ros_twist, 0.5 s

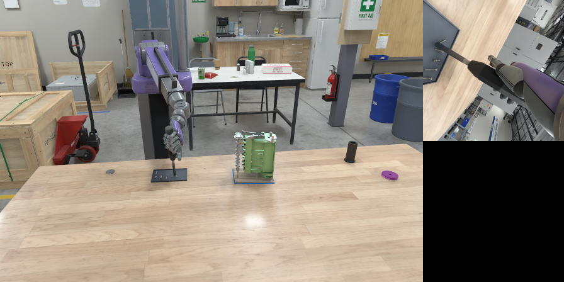R 778 62 147, 52 -79 -34, 81 58 -11, 0, tips 65 96 79, 21 46 90, 5 37 84, -11 34 79, -28 42 74. Base. Camera 1833 150 659, -90 9 -42, 11 99 -1

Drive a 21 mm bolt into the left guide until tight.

twist: {linear: {x: 0.035, y: 0.043, z: 0.000}, angular: {x: 0.00, y: 0.00, z: 0.00}}
gripper: {position: 0.000}
thumb: {thumb_x: 0.000, thumb_y: 0.000, thumb_z: 0.000}
index: {index_x: 0.000, index_y: 0.000, index_z: 0.000}
middle: {middle_x: 0.000, middle_y: 0.000, middle_z: 0.000}
ring: {ring_x: 0.000, ring_y: 0.000, ring_z: 0.000}
little: {little_x: 0.000, little_y: 0.000, little_z: 0.000}
cmd_vel: {linear: {x: 0.000, y: 0.000}, angular: {z: 0.000}}
